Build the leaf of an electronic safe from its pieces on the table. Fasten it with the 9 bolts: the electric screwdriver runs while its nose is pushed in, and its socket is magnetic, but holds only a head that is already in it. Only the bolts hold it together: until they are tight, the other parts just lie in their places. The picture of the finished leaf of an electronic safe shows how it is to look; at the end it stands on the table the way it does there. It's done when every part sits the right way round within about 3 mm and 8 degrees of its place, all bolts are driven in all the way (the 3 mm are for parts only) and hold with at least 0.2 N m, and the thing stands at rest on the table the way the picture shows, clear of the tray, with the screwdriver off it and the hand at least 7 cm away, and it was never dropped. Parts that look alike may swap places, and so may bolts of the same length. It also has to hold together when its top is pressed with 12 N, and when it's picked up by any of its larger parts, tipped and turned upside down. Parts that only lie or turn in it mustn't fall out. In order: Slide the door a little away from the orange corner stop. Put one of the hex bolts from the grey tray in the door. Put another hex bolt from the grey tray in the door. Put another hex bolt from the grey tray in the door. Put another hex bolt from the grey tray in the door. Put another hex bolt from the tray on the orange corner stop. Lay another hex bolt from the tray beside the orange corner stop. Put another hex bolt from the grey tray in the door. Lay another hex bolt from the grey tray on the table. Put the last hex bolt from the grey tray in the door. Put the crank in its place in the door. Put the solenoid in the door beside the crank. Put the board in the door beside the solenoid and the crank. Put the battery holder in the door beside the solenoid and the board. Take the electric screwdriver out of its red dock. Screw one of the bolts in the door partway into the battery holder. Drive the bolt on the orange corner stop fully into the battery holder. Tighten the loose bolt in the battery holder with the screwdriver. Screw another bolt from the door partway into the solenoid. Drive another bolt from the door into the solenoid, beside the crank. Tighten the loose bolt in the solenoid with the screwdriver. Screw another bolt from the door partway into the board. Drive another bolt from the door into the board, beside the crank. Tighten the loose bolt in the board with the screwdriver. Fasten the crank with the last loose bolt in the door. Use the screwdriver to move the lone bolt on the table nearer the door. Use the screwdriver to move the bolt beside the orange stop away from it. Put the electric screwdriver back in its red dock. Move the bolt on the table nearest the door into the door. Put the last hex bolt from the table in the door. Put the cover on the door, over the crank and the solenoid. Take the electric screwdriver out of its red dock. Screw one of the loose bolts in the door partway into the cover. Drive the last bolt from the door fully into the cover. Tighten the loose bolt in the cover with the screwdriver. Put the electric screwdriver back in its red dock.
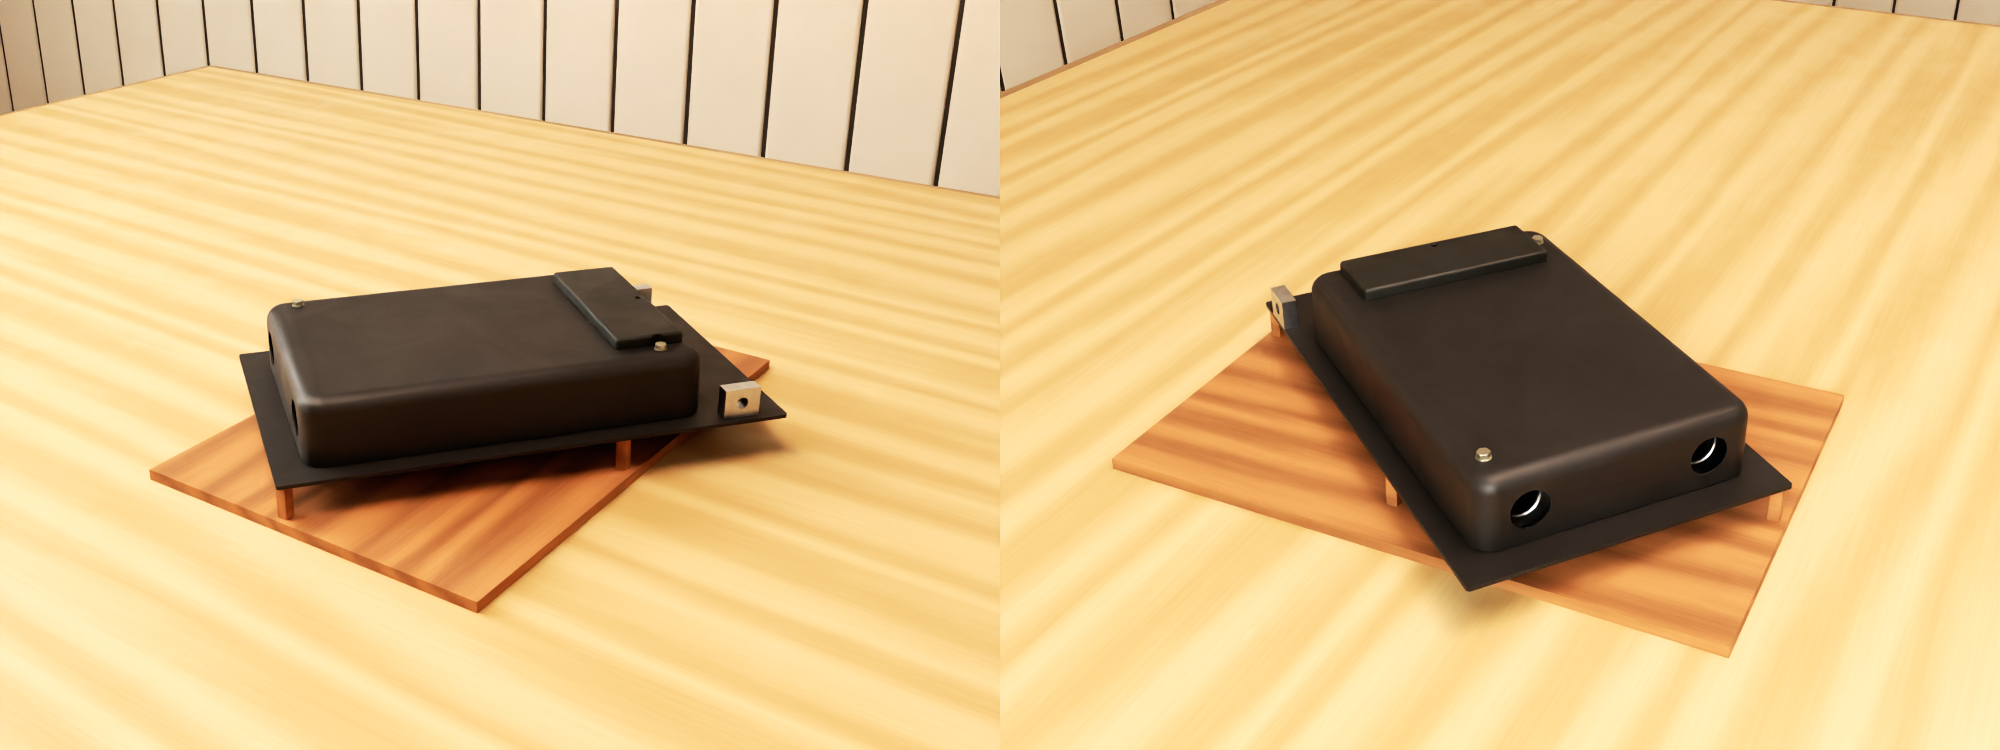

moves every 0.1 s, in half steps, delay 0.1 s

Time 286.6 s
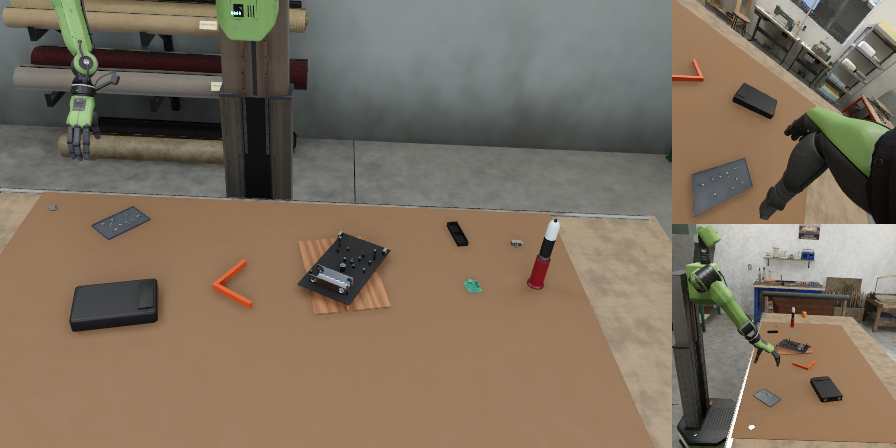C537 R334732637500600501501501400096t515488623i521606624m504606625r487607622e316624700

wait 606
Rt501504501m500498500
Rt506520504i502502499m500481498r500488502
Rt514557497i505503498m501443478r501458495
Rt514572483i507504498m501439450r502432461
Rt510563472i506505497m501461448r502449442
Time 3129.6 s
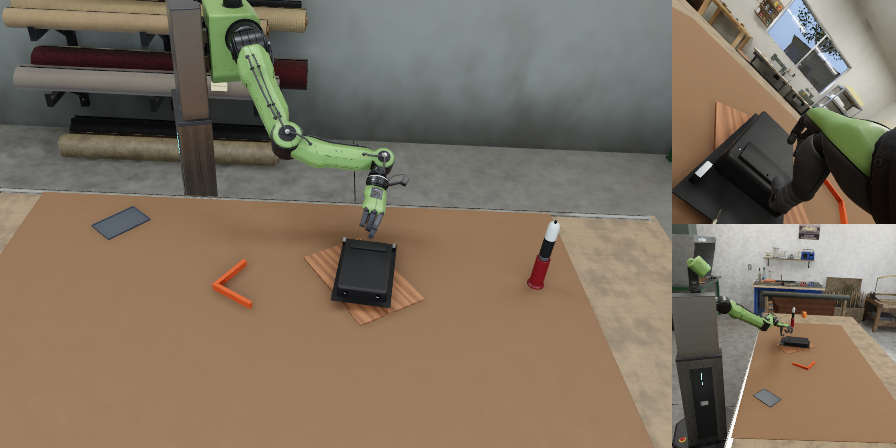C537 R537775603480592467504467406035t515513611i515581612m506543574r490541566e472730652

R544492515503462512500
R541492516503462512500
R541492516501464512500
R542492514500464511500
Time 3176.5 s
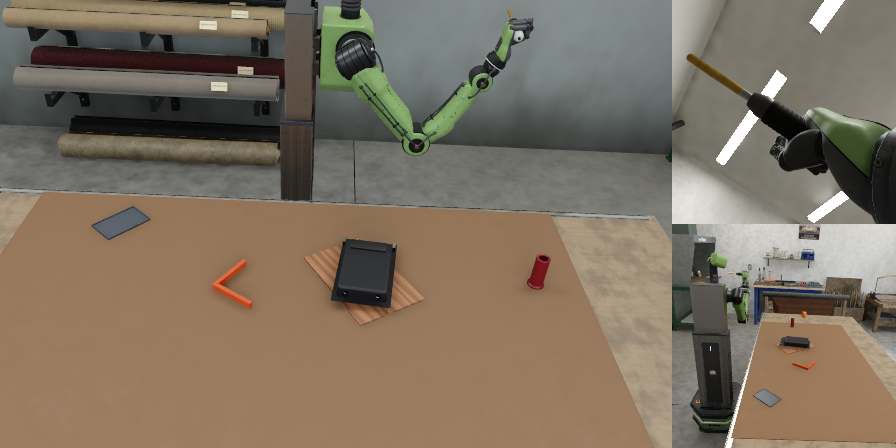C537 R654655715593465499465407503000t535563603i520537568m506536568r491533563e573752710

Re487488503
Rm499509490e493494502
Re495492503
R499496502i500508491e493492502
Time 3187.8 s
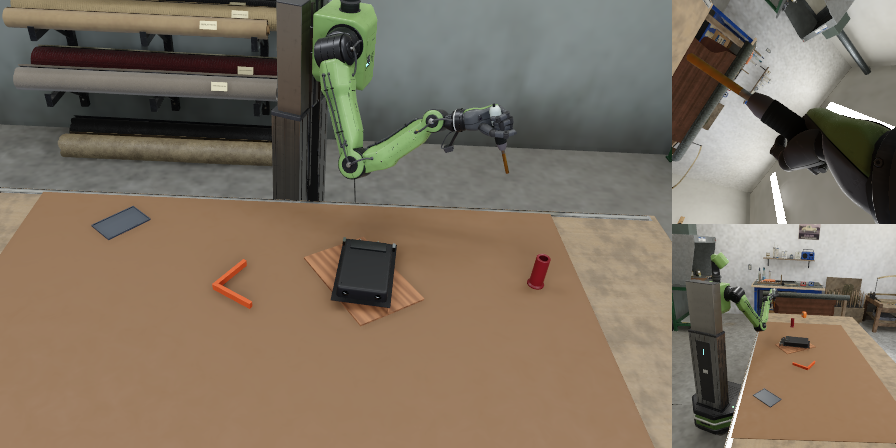C537 R624701626548484414584480550000t535563603i520537568m506536568r491533563e522754664

R460568508477504530500
R457568510477502530500
R457570512476500530500
R458568514476500530500
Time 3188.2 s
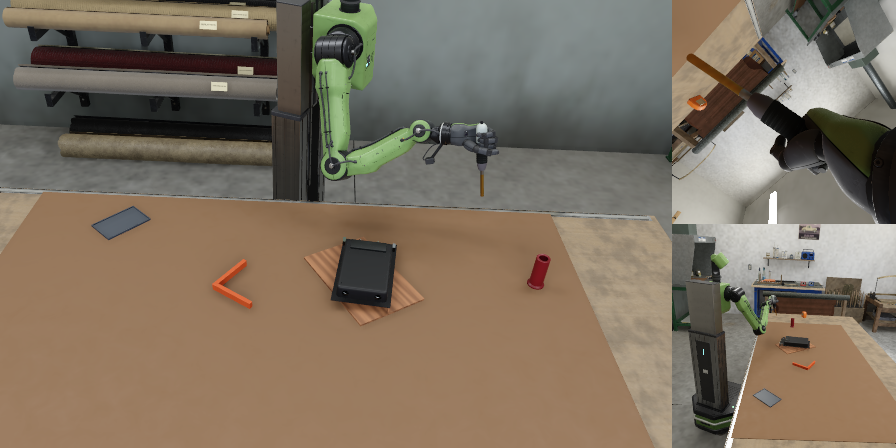C537 R616715627549479415587507549000t535563603i520537568m505537568r491533563e508756664

R458564518476498530500
R455558519477498530500i500508491
R451554519476496530500
R449554518475494532500
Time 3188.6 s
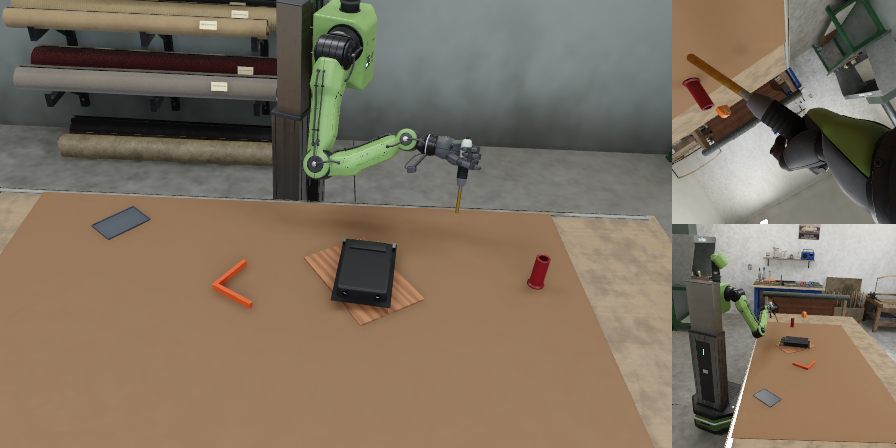C537 R608729630554475420582533546000t535563603i520537568m505537568r491533563e495756665

R451556519477494532500
R453554521477492530500
R454550525477490530500i501508490
R452546527476488530500e440474494
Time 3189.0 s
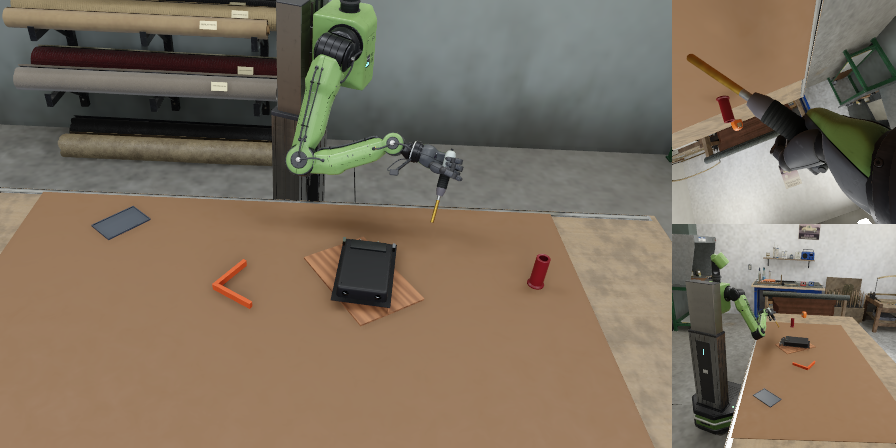C537 R598740634563474427571558541000t535563603i519537568m505537568r491533563e481753664

R451544529477488530500
R449548528477488530500e444476484
R449540530478484528500
R448544534480484529500
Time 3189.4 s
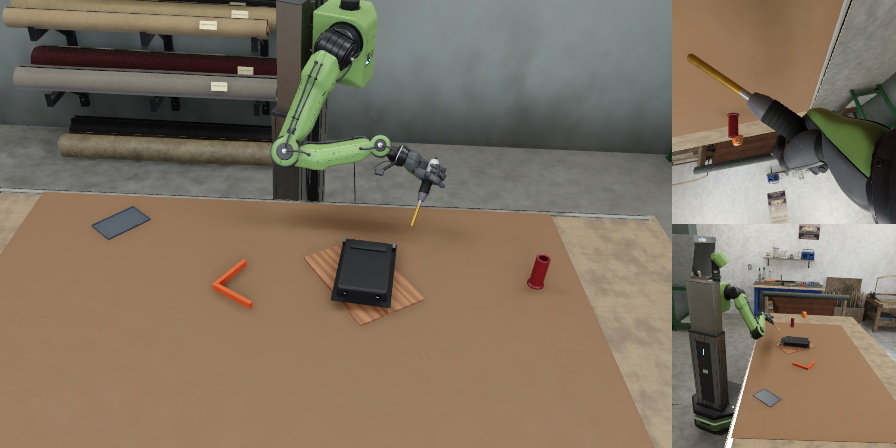C537 R589749640574476437554577534000t535563603i520537568m505537568r491533563e469747665

R450534537480482529500i502508490m500509490
R447536538480482529500e452462496
R447534540480480529500
R446532542480478527500e456454507
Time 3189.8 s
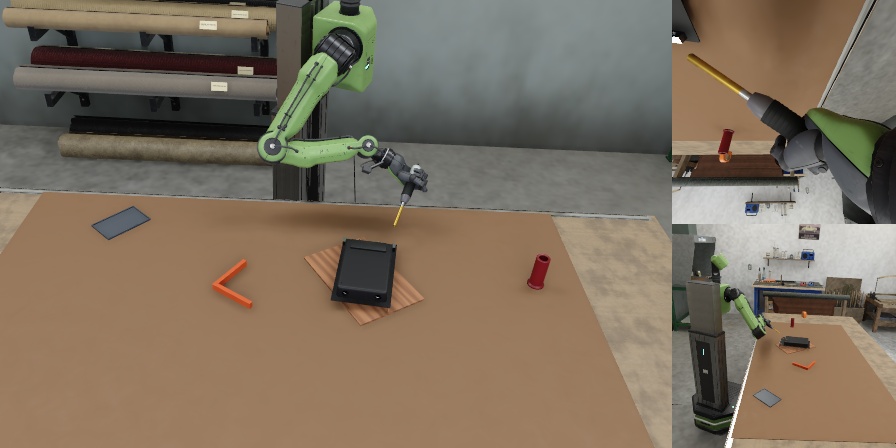C537 R577759649586484452531591526000t535563603i520537568m505536567r491533562e457738661

R444536542480478527500r499508491
R446530544481476525500
R450536543483476521500
R470534527488482508500i501508490e472490525
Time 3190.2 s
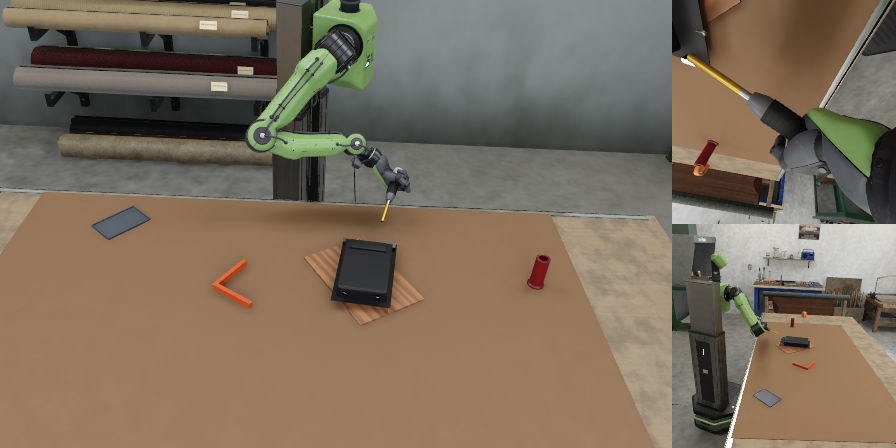C537 R568766657594493466513598517000t535563603i520537568m505536567r491533563e451732662

R488522510m500510491
hold
hold
hold
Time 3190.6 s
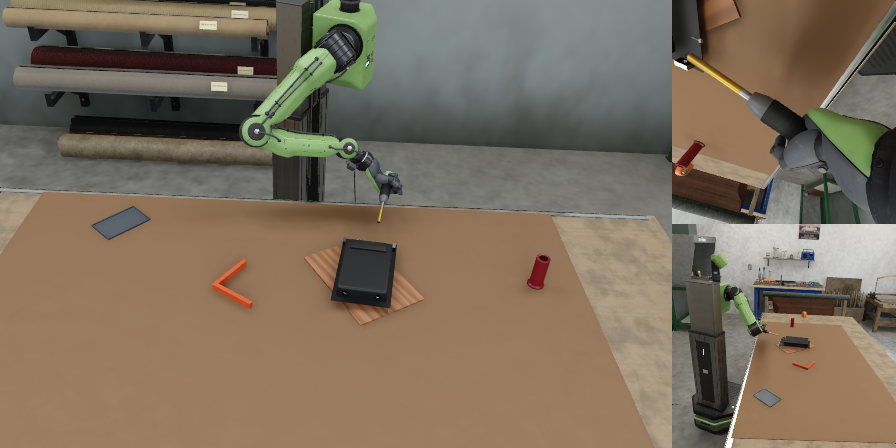C537 R564771661596494474510599512000t535563603i520537568m506536568r491533563e447731666

hold
hold
R500504500498500502500
R500524498495496495500i500508490
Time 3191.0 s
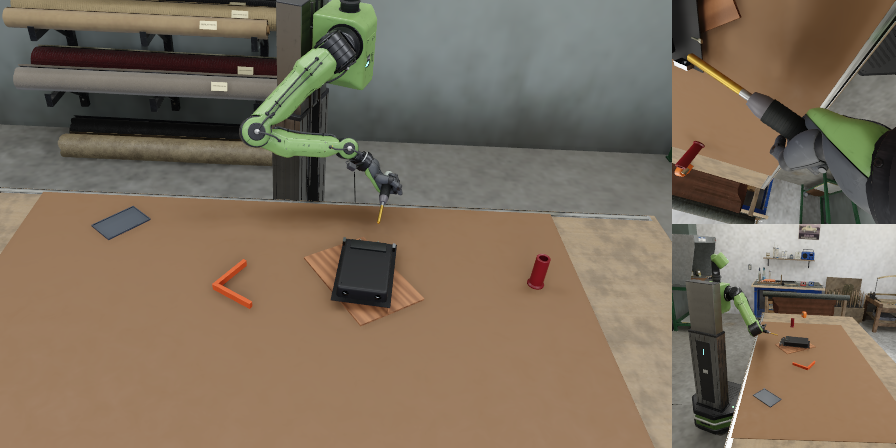C537 R564771661596494474510599513000t535563603i520537568m506537568r491533563e447732666

R499542496494496489500
R492546498493496484500r500508491
R489538502494498489500
R493520503497498495500
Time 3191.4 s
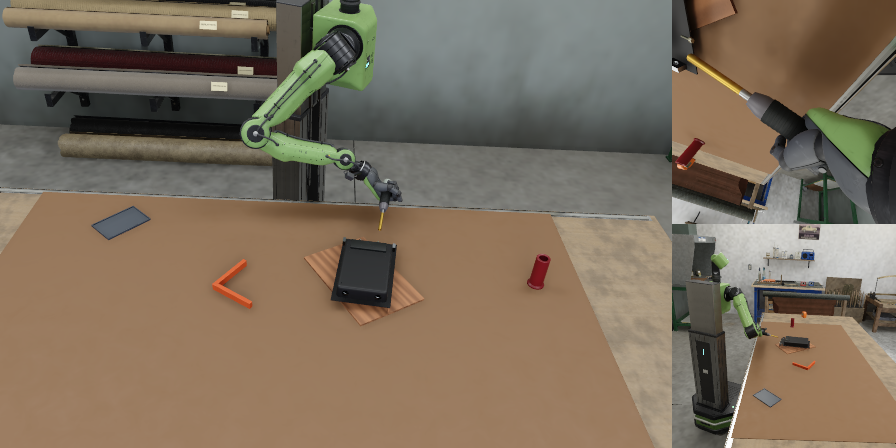C537 R564778661596484477518598509000t535563603i520537568m506537568r491533563e445737677

R498506502
Ri501507490
hold
hold
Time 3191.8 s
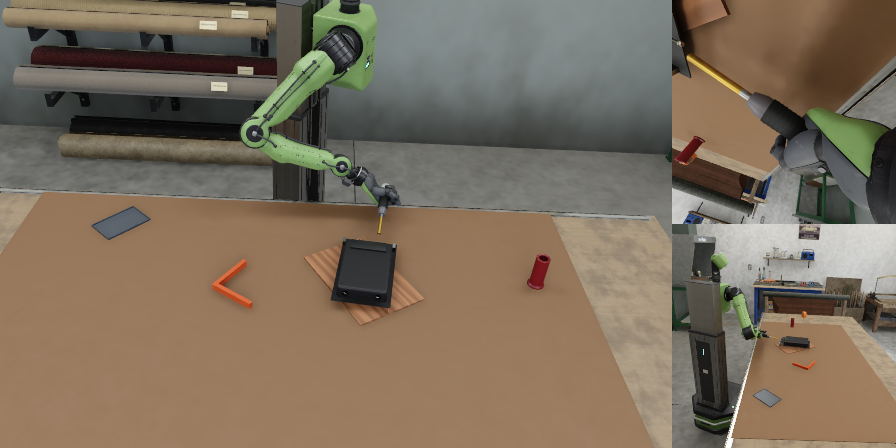C537 R563780661596483478519598508000t535563603i520537568m506537568r491533563e445738677

hold
R500502500r499507491
R500504500
Ri501507490
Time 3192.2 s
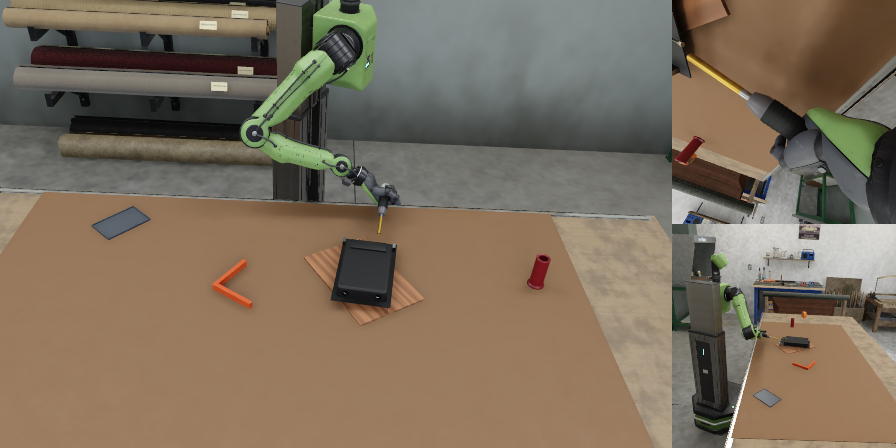C537 R563780661596483478519598508000t535563603i520537568m506537568r491533563e445738677

hold
hold
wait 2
R500498500498500500500
hold
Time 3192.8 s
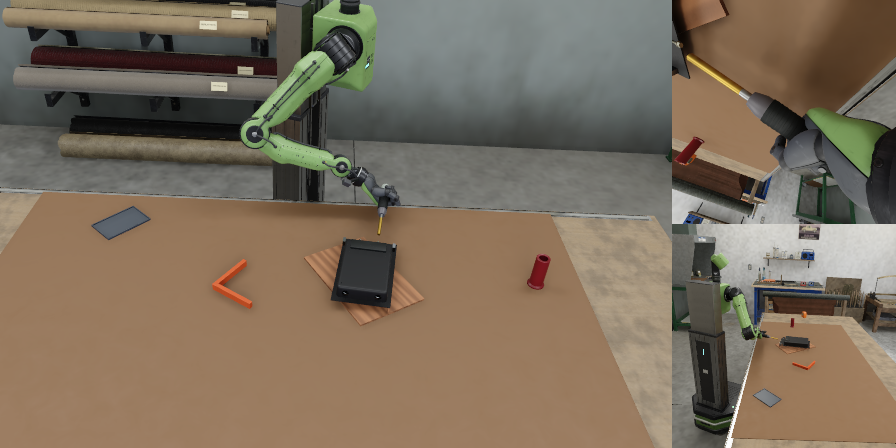C537 R563781661596483478519598508000t535563603i520537568m506537568r491533563e445738677

hold
R500500502500500502500
hold
hold
hold
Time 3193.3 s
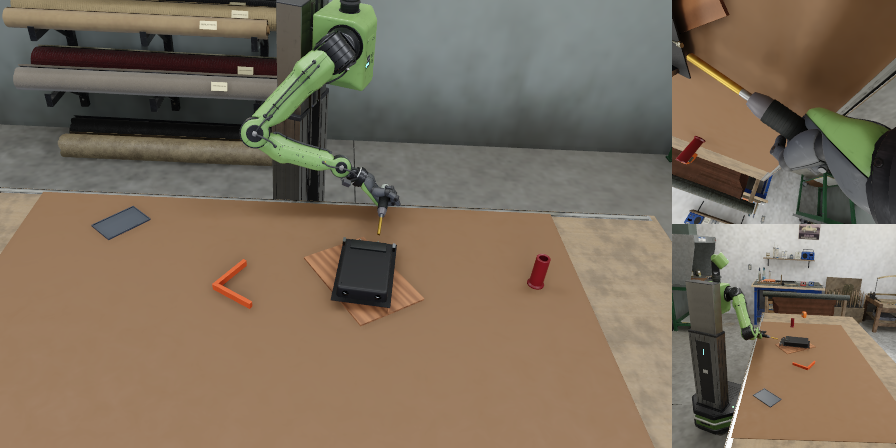C537 R563781661596482478520598508000t535563603i520537568m506537568r491533563e445738678

hold
hold
hold
Ri502507490
hold
hold
Rr499507490
hold
Ri501507490
hold
Rr499508491
hold
Rr499508492
Ri500507490
hold
hold
hold
Rr499508492
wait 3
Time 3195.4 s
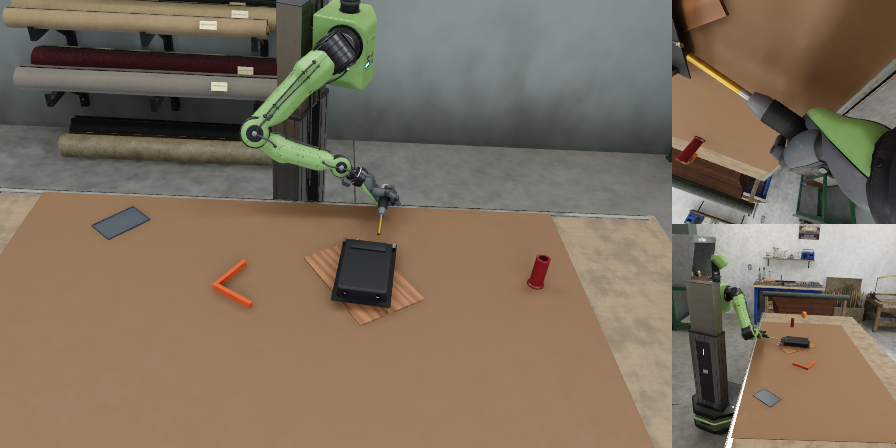C537 R563781661596482478520598508000t535563603i520537568m506537568r490533562e445738678

hold
Rr499508493
Ri501507490
hold
hold
Rr500508492
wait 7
Rr499508492
hold
hold
hold
hold
Ri502507490
hold
hold
Ri501507490
hold
hold
hold
Rm499509490
hold
hold
hold
Rm500509490
hold
Ri500507490
hold
hold
hold
hold
hold
Ri501507490
hold
hold
Rm500509490
hold
hold
hold
hold
hold
hold
Rm501509491
hold
hold
hold
Ri501507490
Rm500509490
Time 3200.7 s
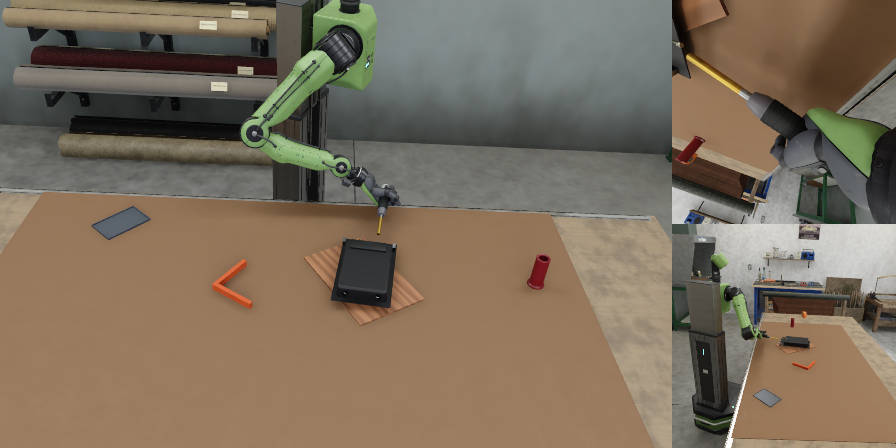C537 R563781661596482478520598508000t535563603i520537568m505537568r491533562e445738678

hold
hold
hold
Rm499509490
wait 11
Rm500509491
hold
hold
hold
hold
hold
hold
hold
Rm501509491
hold
hold
hold
hold
Rm500509490
hold
Rm499509490
hold
hold
Ri502507489
hold
hold
hold
hold
Ri501507490
Rr499508493
hold
hold
hold
Ri500507489
hold
hold
hold
hold
Ri501507490m501510491
hold
Rr499508492
hold
hold
Rm500509490
hold
hold
hold
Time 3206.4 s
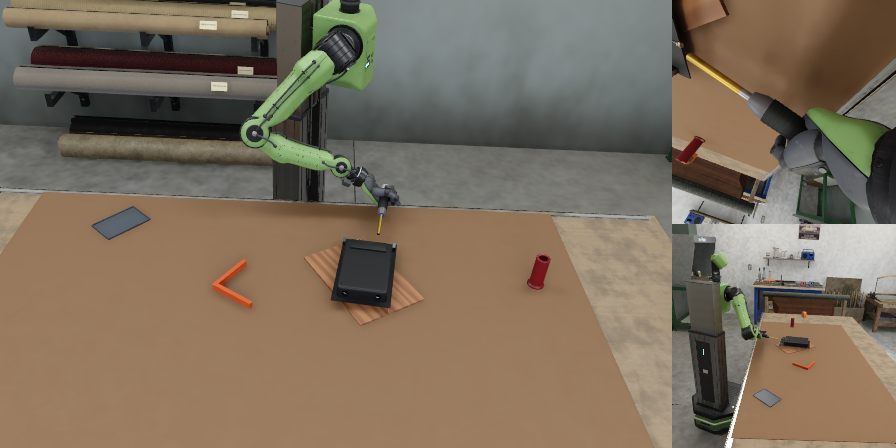C537 R563781661596482478520598508000t535563603i520537568m505537568r491533562e445738678

Rm499509490
hold
Rr500508492
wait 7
Rm500509491
hold
Rr499508492
hold
Ri502507490
hold
hold
hold
Ri501507490m501509491
hold
hold
hold
Rm500509490
hold
Ri500507490m499509490
hold
hold
hold
Rr499508493
hold
hold
hold
Ri501507490
hold
hold
hold
hold
hold
hold
R500500498
R499506494498500502500
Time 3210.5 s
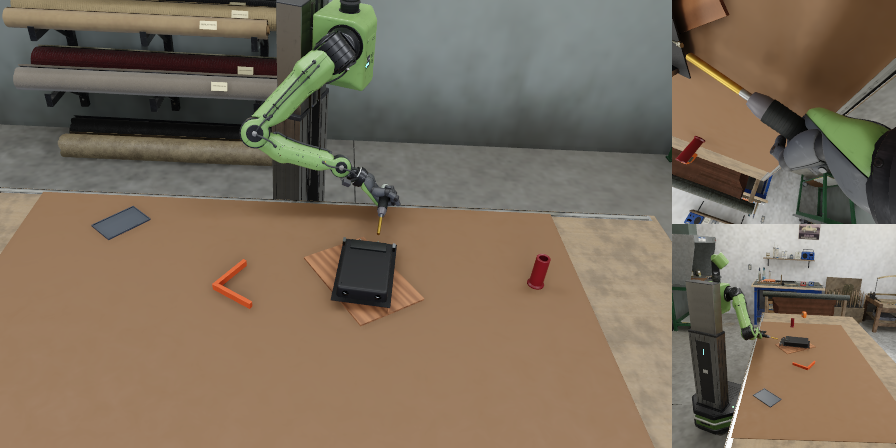C537 R563781661596482478520598508000t535563603i520537568m505537568r490533562e445738678

R500512490497500504500
R500514490497500504500
R500512488495502503500m501510491
R500508490r500508492
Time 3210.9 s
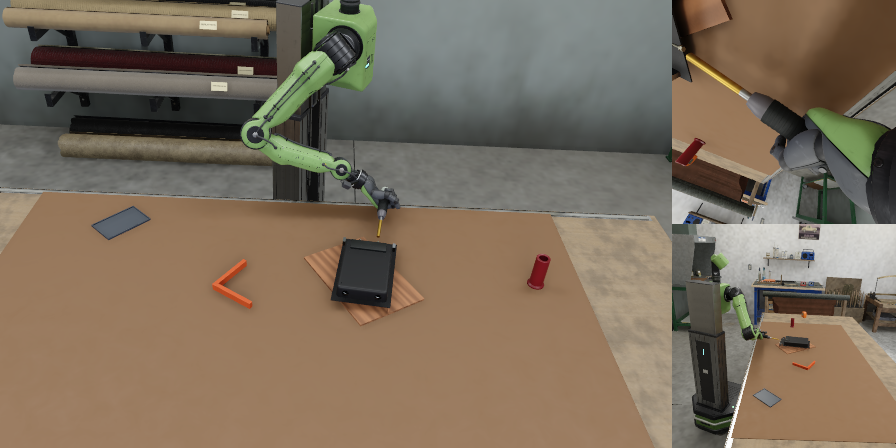C537 R563783659596483478519598507000t535563603i520537568m505537568r490533562e446739677

R500506492
R500506492
Ri501507490r499508492
R500500498
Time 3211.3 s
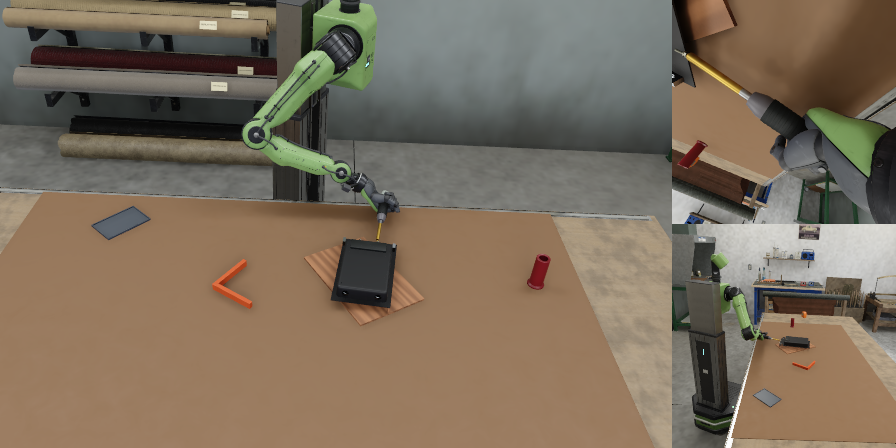C537 R563784657596483477519598505000t535563603i520537568m506537568r491533562e447739678

R500500500m499509490
hold
hold
hold
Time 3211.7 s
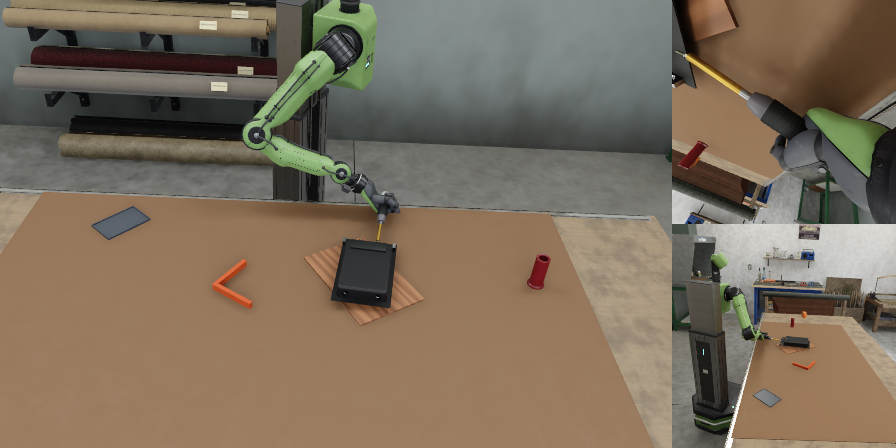C537 R563785657596483477519598505000t535563603i520537568m505537568r491533562e447739677

hold
hold
hold
hold
hold
hold
hold
hold
hold
hold
hold
Rm500509490
hold
hold
Rr499508492
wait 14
Ri501507489
hold
hold
hold
hold
hold
hold
hold
hold
Ri501507490
hold
Rm501510491
hold
hold
hold
hold
Rm499509491
hold
hold
hold
Rm500509490
hold
hold
hold
hold
hold
hold
hold
hold
hold
hold
hold
hold
hold
Rr500508493
hold
hold
hold
Rr499508493
hold
hold
hold
hold
hold
hold
hold
Rr499508492
hold
hold
hold
hold
hold
hold
hold
hold
hold
R500498498498498502500
R501498496497498504500
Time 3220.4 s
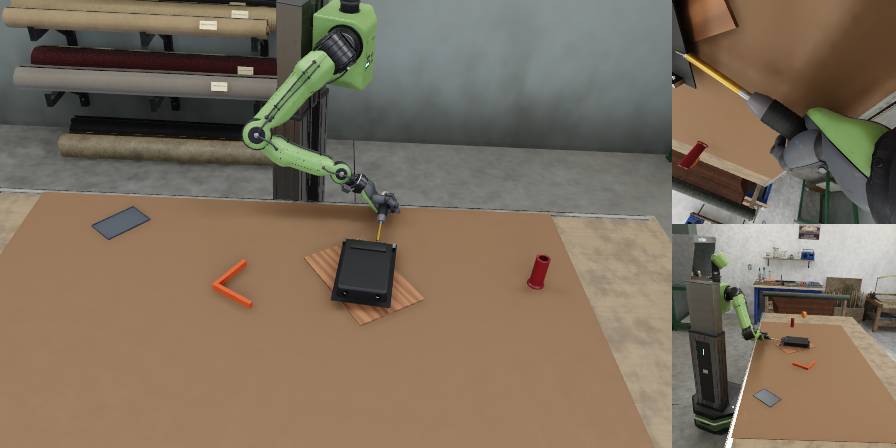C537 R563785657596483477519598505000t535563603i520537568m505537568r491533562e447739677

R501498496
R500498498
hold
hold
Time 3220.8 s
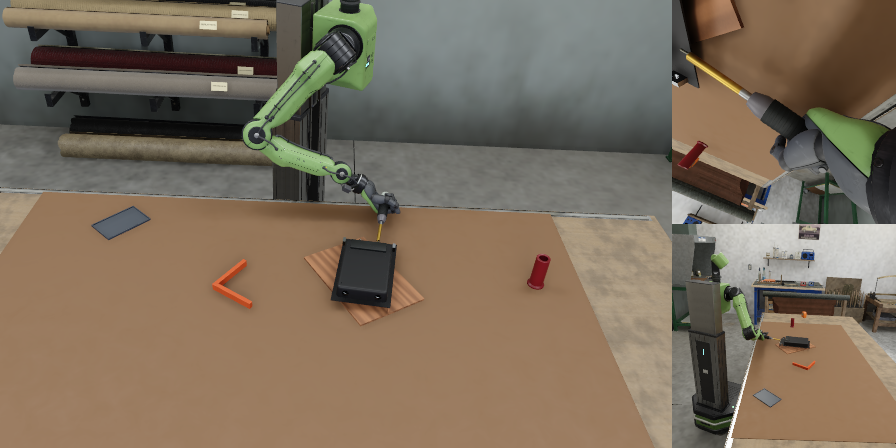C537 R563785656596483478518598504000t535563603i520537568m505537568r491533562e447739676

hold
hold
hold
hold
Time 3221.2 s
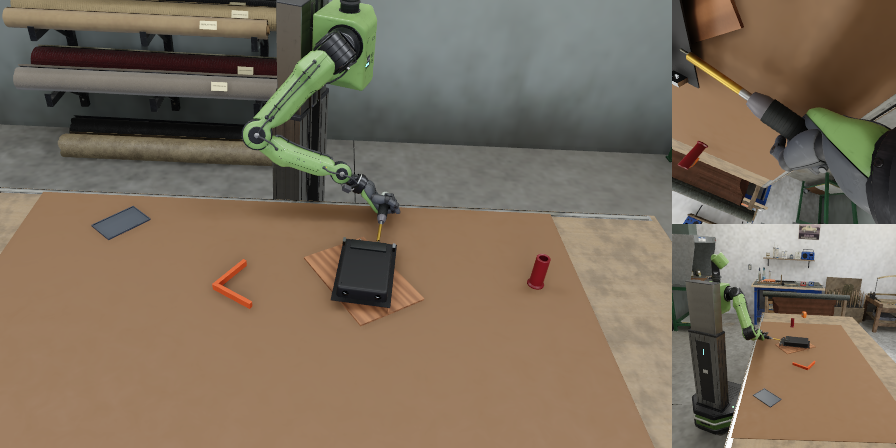C537 R563785656596483478518598504000t535563603i520537568m505537568r491533562e447739676

hold
hold
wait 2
Rm500510491
hold
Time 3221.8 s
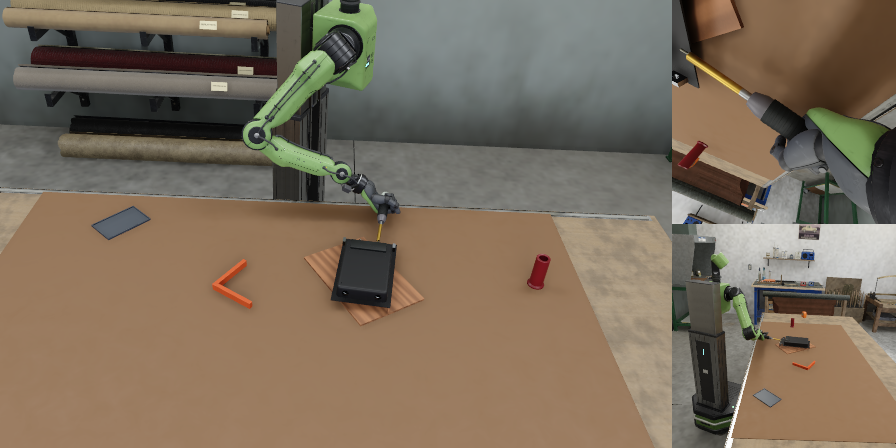C537 R563785656596483478518598504000t535563603i520537568m505537568r491533562e447739676

hold
Ri500508490
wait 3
R498500498i501507490m500509490
R496502497500498502500
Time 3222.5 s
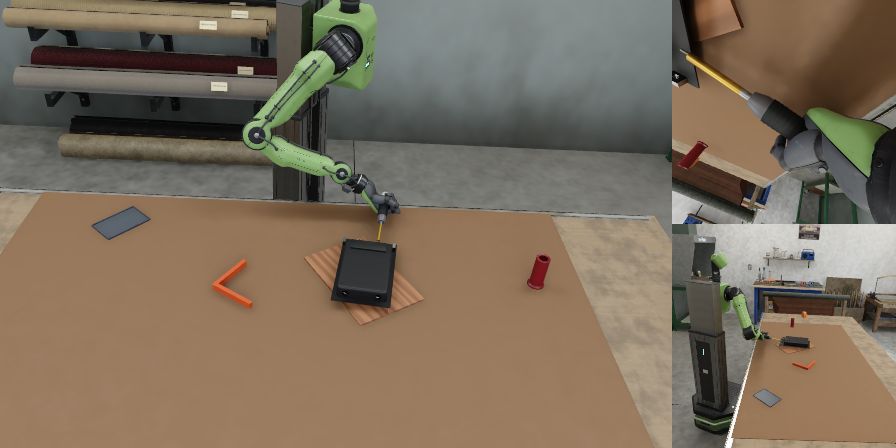C537 R563785656596483478518598504000t535563603i519538568m505537568r491533562e447739676

hold
hold
hold
hold
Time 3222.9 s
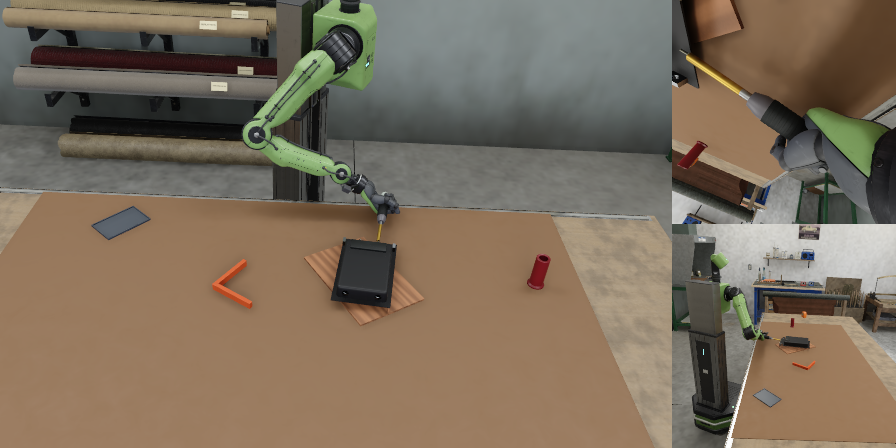C537 R563785656596484478518598504000t535563603i520537568m505537568r491533562e447739676

hold
hold
hold
hold
hold
Ri502507490
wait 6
Ri501507490
hold
R499502496
hold
R499504496
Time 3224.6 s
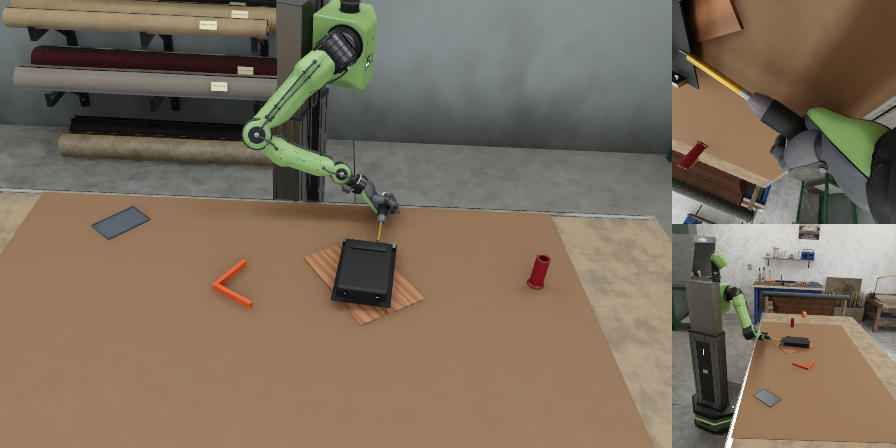C537 R563785656596483478518598504000t535563603i520537568m505537568r491533562e447739676

R499502496
R499502494500500502500i500507489
hold
R499500496
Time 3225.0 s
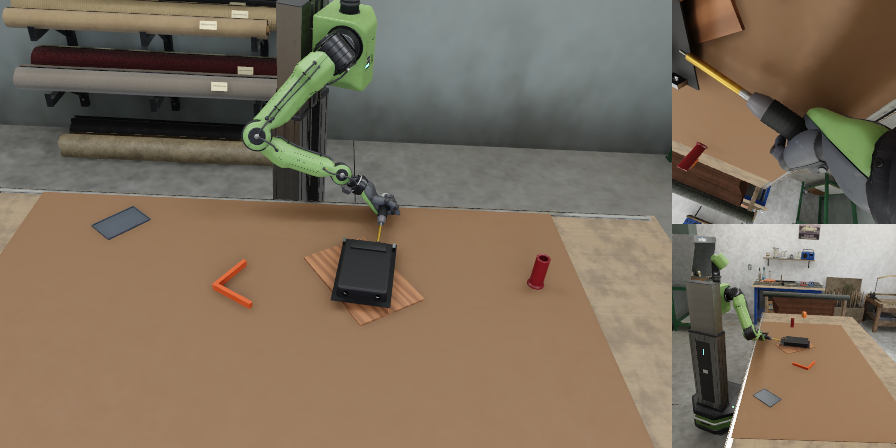C537 R563785655596484478517598504000t535563603i520537568m505537568r491533562e447739675

R497500495500498500500
hold
Ri501507490
hold
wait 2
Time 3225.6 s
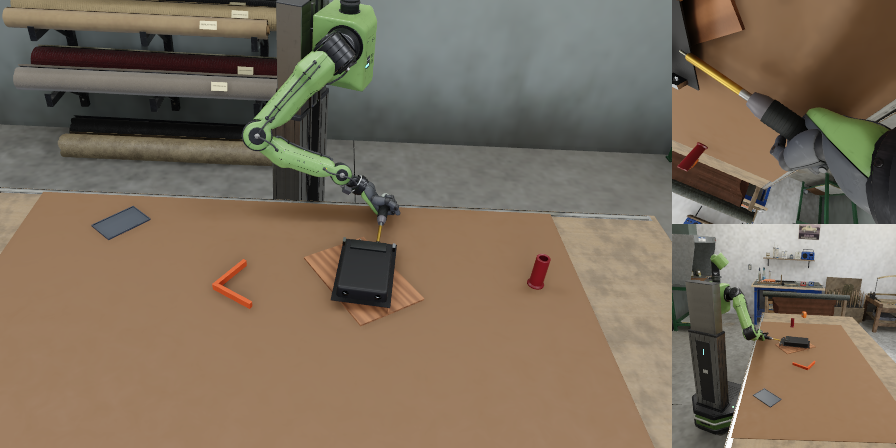C537 R563786655596484478517598504000t535563603i520537568m505537568r491533562e447739675

hold
hold
Rr500508492
hold
hold
Ri502507490
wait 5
Ri501507490
hold
hold
R497498495
hold
hold
R496498497500498502500
R496500497
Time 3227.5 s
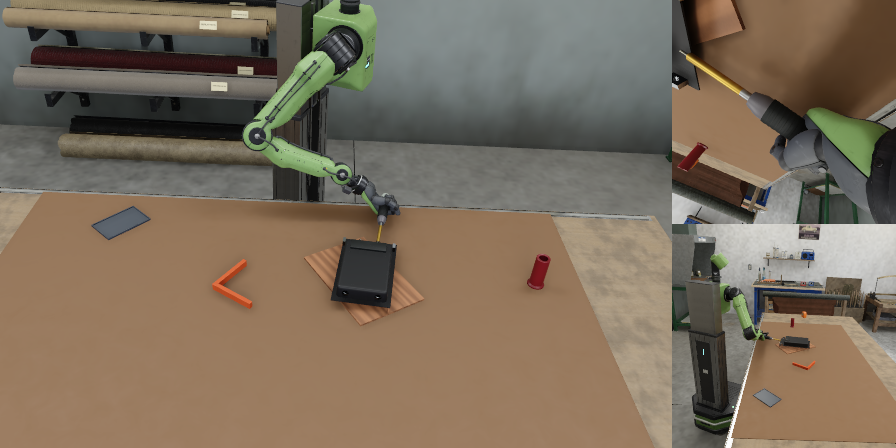C537 R563785655596484478517598504000t535563603i520537568m505537568r491533562e447739675

R497500495r499508493
R497500495i500508490
hold
hold
hold
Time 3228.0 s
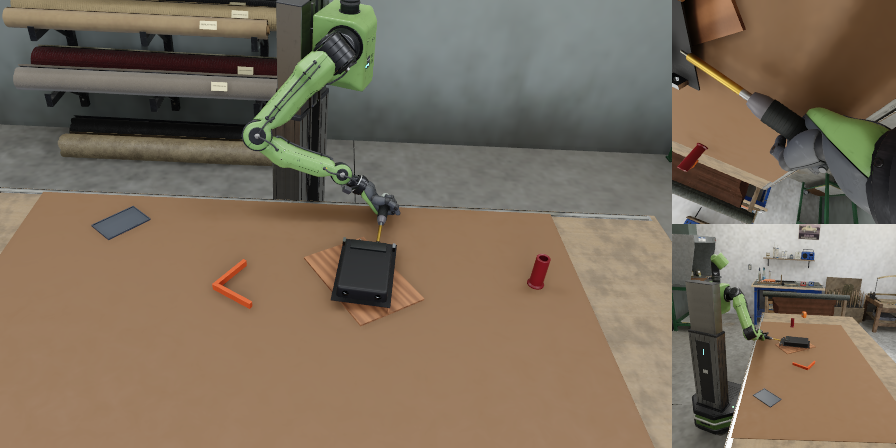C537 R563785655596484478517598504000t535563603i520537568m505537568r490533562e447739675

hold
Rr499508492
Ri501507490
hold
hold
hold
hold
Ri502507490
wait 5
R497500495
Ri501507490
Rr500508492
hold
hold
R496498497
R498498500
R498498500
R498496500
R500494502500498500500
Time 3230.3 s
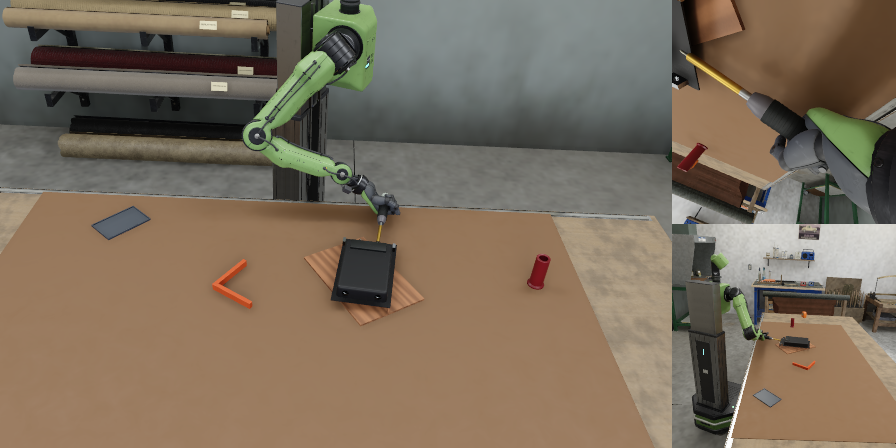C537 R563785655596484478517598504000t535563603i520537568m506537568r491533562e447739675

R500494502i500507490
R502492502
R502490502
R502492502r499508493
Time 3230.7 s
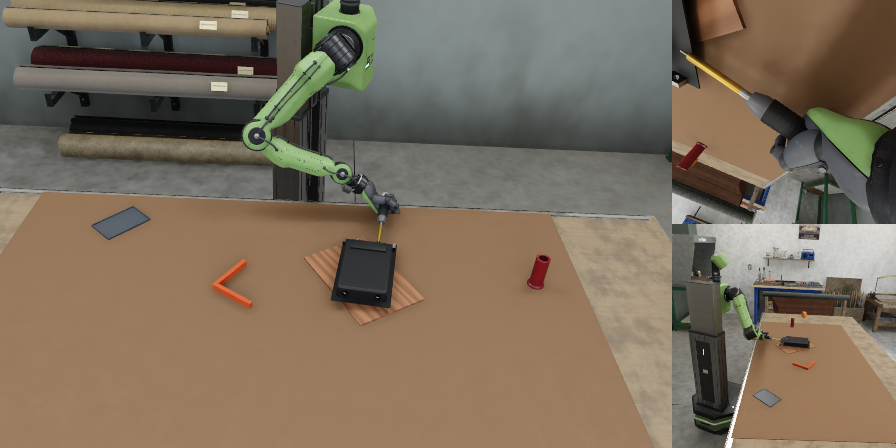C537 R563785655596484479517598505000t535563603i520537568m506537568r491533562e447739674

hold
hold
hold
hold
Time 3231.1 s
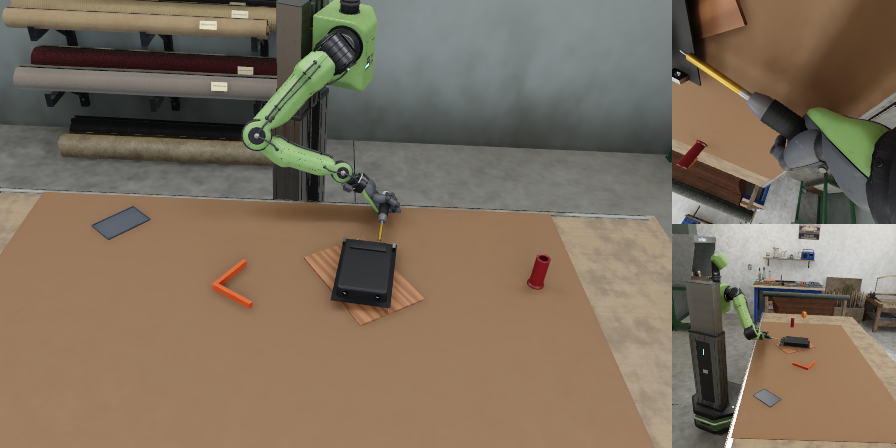C537 R563784656596484479517598505000t535563603i520537568m506537568r491533562e447738674

Ri501507490
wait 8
Rr499508492
hold
hold
hold
hold
hold
Ri502507490
hold
hold
hold
Ri501507490
hold
hold
hold
hold
hold
Ri500507490
hold
Rr499508493
hold
hold
hold
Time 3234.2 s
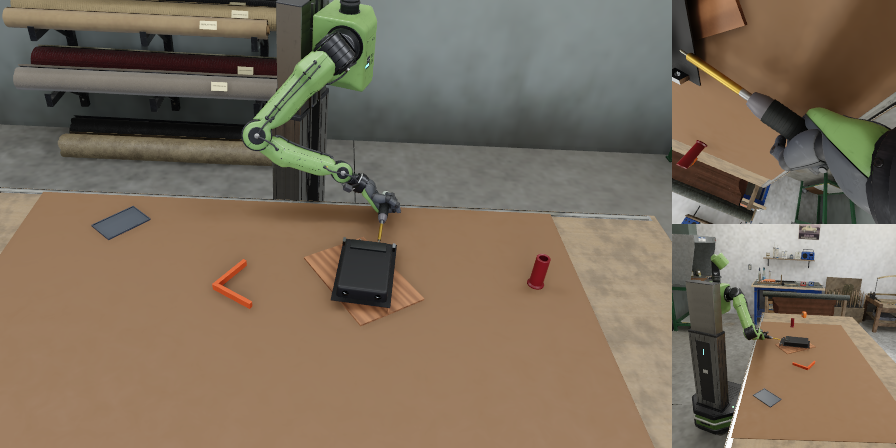C537 R563784656596484479517598505000t535563603i520537568m506537568r490533562e447738674

hold
Ri501507490
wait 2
R500498500
R502486498500502508500
R503468495503502515500
R503452496504502519500m499509490
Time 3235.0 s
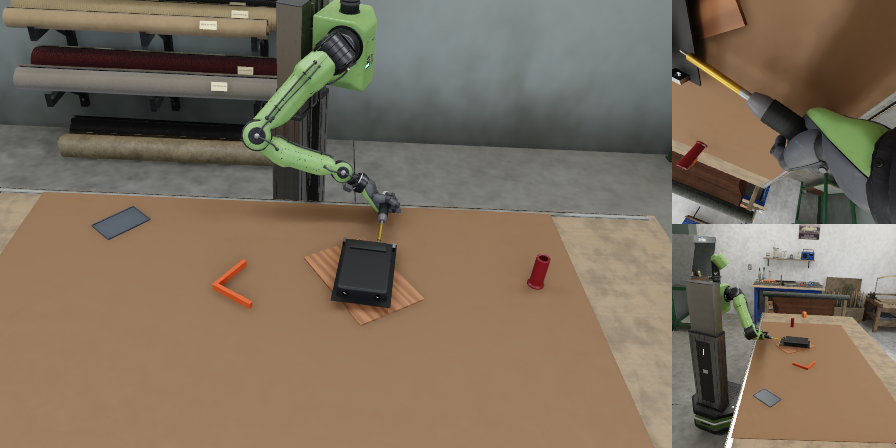C537 R564783655597486478516599505000t535563603i520537568m506537568r490533562e447738673

R502446498504504521500
R499444504502506521500r500508492
R494446507500508518500m500509490
R494462507500506512500
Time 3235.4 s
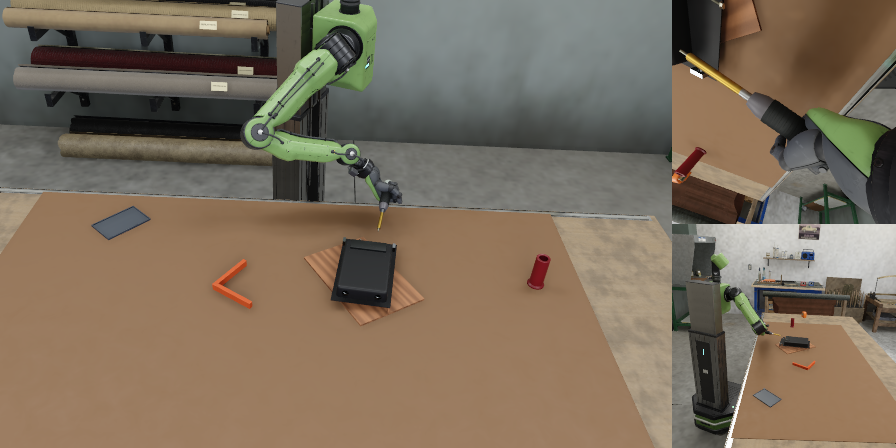C537 R564772655597501475501600507000t535563603i520537568m505537568r491533562e451725654

R497482504
hold
hold
hold
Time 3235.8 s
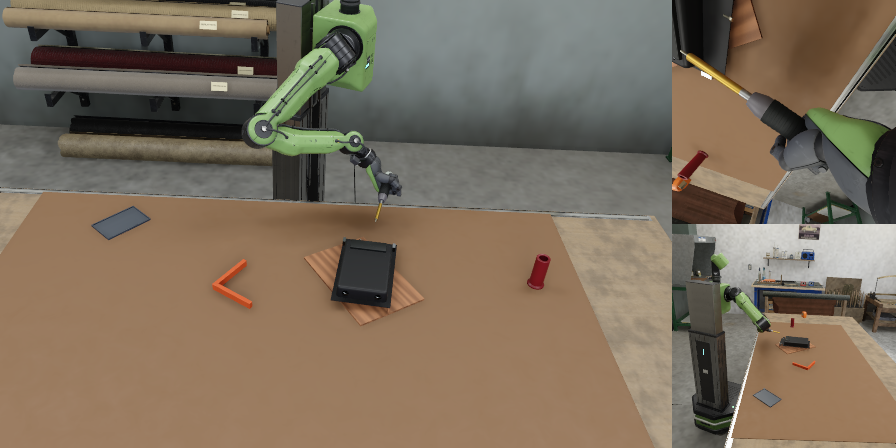C537 R563769656596505473497600507000t535563603i520537568m505537568r491533562e452723652

hold
Rr499508493 B500500496
R494500499499504504500 B500500486
R491504494501508506500i502507490 B500500470
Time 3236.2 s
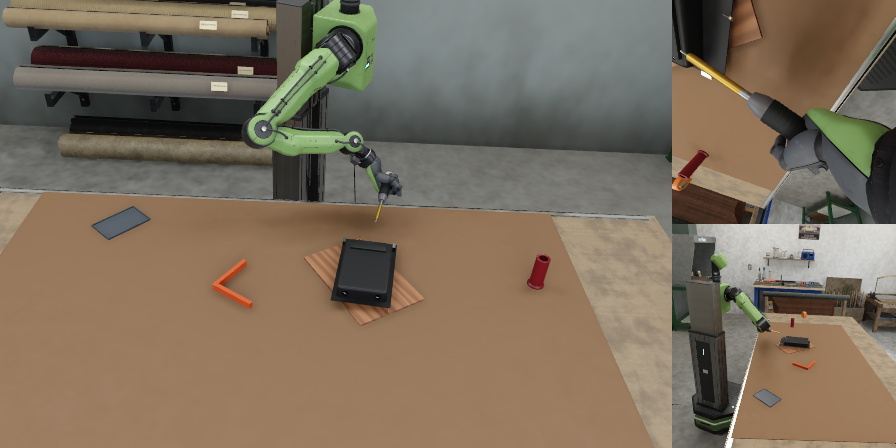C537 R563769656596504473498600507000t535563603i520537568m505537568r491533562e452723652

R486506489501512506500e497502506 B500500455
R484506487501514508500m501509491 B500500443
R481502488503514508500i501507490 B500500433
R483502490503512508500 B500500427
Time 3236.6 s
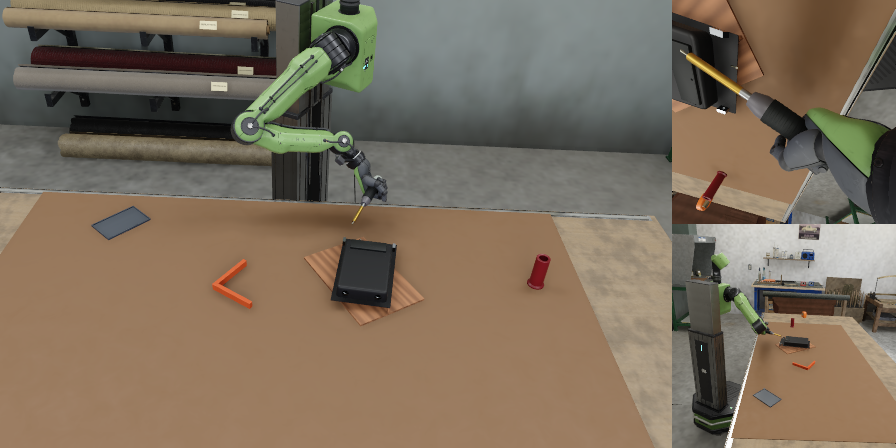C537 R549770647589508455495599509000t535563603i520537568m505537568r491533562e440724661

R486502494502510508500 B500500423
R488500496502506506500 B500500422
B500500425
Rm499509490 B500500431
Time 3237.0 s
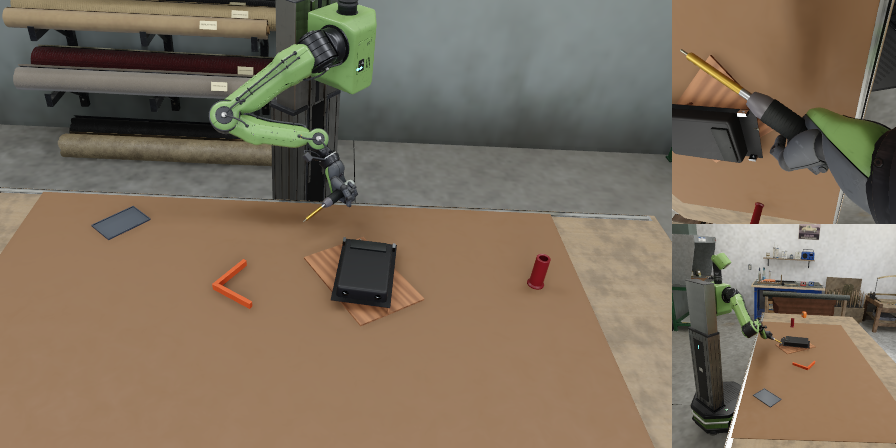C537 R522771638573513432495599513000t535563603i520537568m506537568r491533562e422723674

R505500503498498500500 B500500440
R511498504498494499500 B500500452
R516496504495490497500i500507490 B500500465
R520494504495488497500 B500500480
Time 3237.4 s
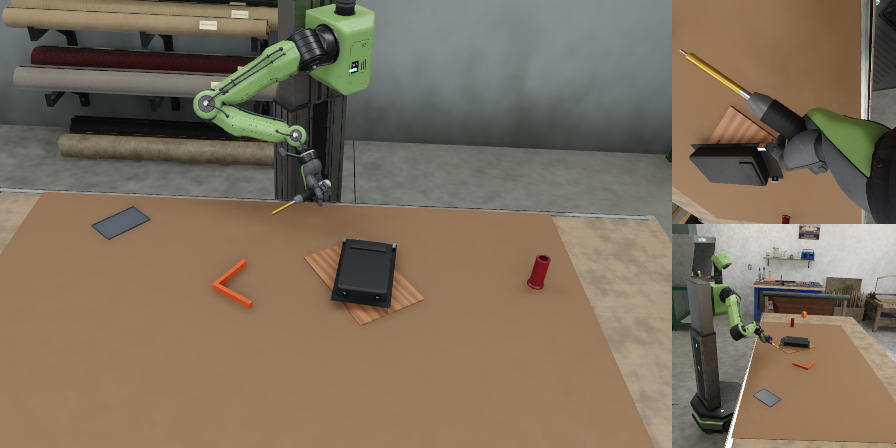C537 R502771637561511422498599513000t535563603i520537568m505537567r491533562e409723690

R521492505494486496500e499502504
R519490506496486495500
R513492506497490497500
R508496504498494501500
